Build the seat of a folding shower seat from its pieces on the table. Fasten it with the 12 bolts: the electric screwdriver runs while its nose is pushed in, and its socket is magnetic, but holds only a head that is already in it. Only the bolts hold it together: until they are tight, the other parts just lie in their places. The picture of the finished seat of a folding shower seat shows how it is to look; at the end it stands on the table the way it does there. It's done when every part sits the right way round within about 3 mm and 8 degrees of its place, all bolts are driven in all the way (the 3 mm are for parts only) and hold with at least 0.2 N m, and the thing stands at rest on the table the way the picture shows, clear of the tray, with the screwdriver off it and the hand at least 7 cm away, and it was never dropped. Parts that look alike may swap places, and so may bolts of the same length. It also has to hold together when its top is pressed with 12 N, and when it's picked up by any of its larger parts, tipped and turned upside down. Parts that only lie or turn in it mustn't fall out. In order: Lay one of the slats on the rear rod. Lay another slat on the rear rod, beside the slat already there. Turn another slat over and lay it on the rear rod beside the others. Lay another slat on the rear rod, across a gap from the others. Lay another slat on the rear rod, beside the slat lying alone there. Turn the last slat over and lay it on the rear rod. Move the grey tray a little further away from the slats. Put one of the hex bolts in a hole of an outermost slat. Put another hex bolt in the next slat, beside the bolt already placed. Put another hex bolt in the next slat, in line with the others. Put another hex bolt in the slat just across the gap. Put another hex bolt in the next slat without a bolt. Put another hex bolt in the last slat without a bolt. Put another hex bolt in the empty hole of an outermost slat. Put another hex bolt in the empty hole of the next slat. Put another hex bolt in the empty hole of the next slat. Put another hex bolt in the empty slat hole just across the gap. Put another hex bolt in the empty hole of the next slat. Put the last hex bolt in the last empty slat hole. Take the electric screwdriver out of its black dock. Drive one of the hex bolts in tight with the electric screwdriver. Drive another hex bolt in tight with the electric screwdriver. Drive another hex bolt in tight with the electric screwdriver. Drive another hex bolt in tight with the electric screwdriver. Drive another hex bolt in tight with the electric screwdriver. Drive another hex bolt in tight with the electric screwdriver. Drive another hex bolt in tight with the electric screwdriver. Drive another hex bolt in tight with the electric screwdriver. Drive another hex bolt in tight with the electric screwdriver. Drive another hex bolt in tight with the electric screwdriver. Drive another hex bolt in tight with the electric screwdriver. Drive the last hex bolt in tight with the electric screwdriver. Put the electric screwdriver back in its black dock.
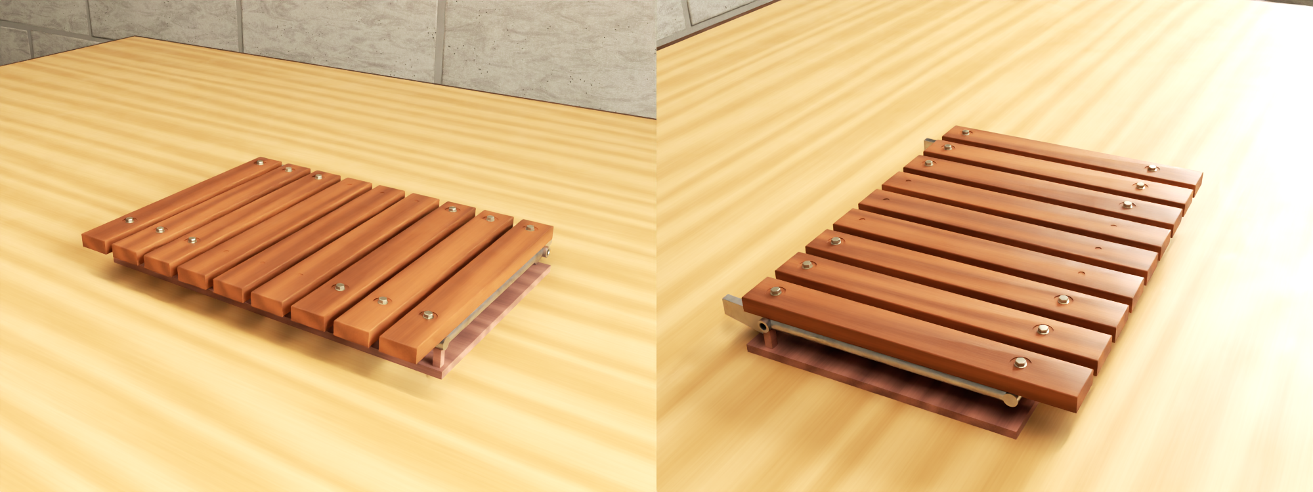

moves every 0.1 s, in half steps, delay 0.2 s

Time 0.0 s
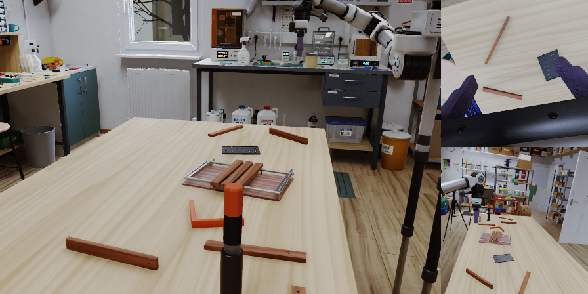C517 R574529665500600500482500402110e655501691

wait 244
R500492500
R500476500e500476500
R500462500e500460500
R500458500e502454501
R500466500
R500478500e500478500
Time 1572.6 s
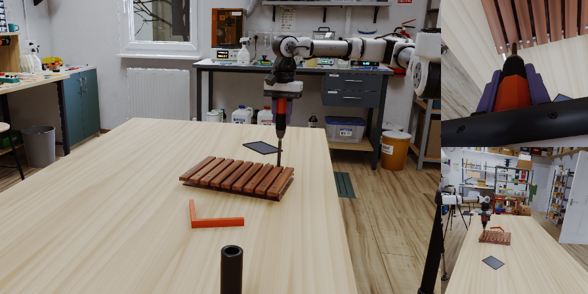C517 R545574565500600500407500537030e634518580

hold
R500508500
hold
hold
hold
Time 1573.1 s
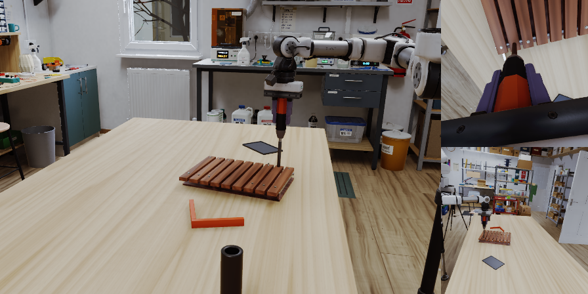C517 R545574565500600500407500537030e634518580

R500508503
hold
R500508500
hold
hold
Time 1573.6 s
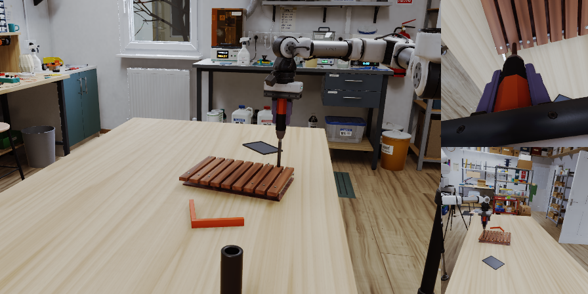C517 R545574565500600499407500537030e635519580

hold
hold
hold
hold
hold
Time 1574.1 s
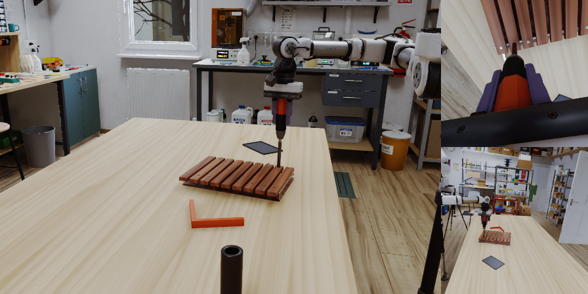C517 R545574565500600500407500537030e635519580

hold
hold
hold
hold
hold
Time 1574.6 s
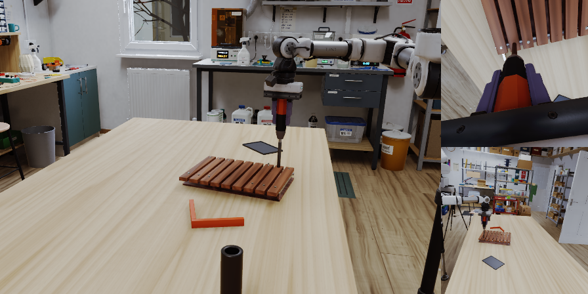C517 R545574565500600500407500537030e634519580

hold
hold
hold
hold
hold
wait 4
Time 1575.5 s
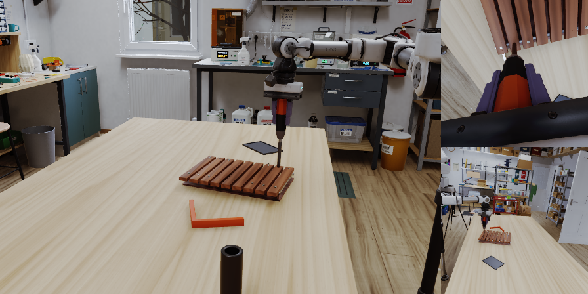C517 R545574565500600500407500537030e634519580

hold
hold
hold
hold
hold
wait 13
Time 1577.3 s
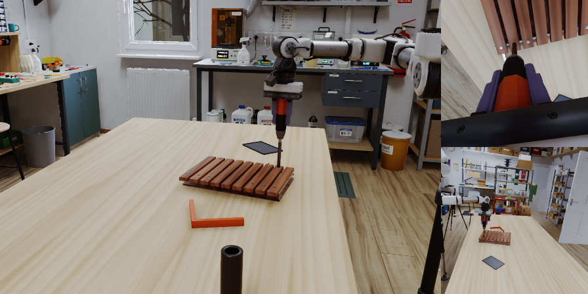C517 R545574565500600500407500537030e634519580

hold
hold
hold
hold
R499502502
R499498502
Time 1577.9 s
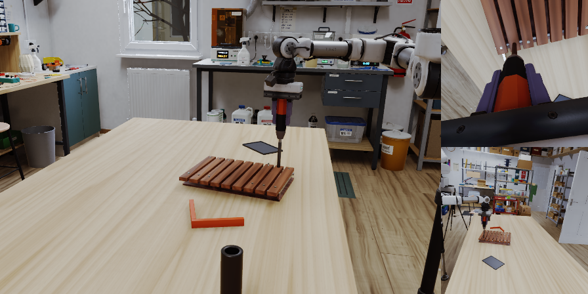C517 R545574565500600500407500537030e634519580

R499494502
R499490502
R496480502
R488470506
R477472511
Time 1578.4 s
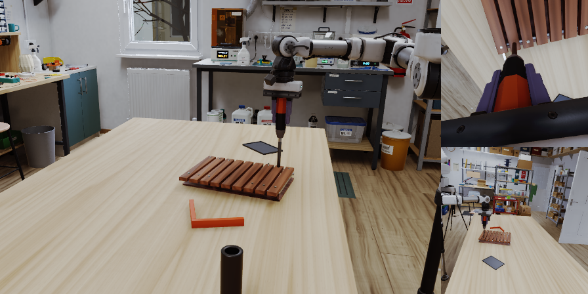C517 R545572565500600500407500538030e634517580

R471478516
R471484519
R478490516
R489494509
hold
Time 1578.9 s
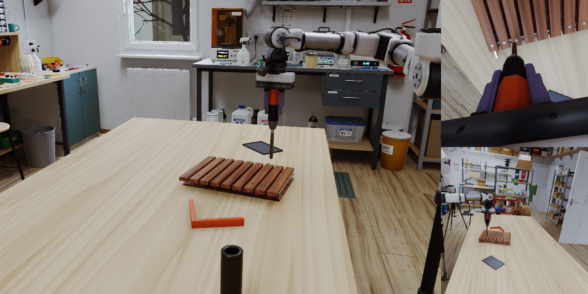C517 R538567569500600500407500538030e628515580

hold
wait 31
R500500497
R499502494
R499506494
R498506496
